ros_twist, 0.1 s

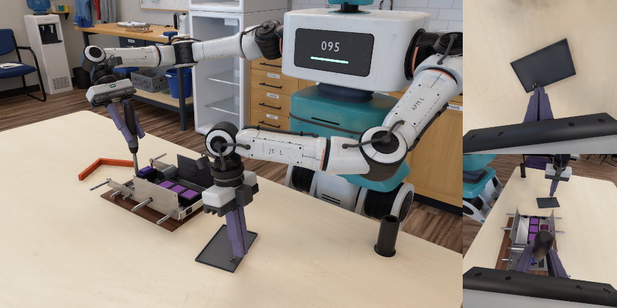R 439 -431 180, 0 65 -76, 100 1 0, 30. L 484 5 34, -1 17 -99, -100 -5 0, 2. Base. Camera 990 442 577, -67 -61 -42, -67 74 -1

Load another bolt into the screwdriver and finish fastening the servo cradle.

right_twist: {linear: {x: 0.002, y: 0.001, z: -0.003}, angular: {x: 0.00, y: 0.00, z: 0.00}}
right_gripper: {position: 0.000}
left_twist: {linear: {x: 0.000, y: 0.000, z: 0.000}, angular: {x: 0.00, y: 0.00, z: 0.00}}
left_gripper: {position: 0.000}
cmd_vel: {linear: {x: 0.000, y: 0.000}, angular: {z: 0.00}}
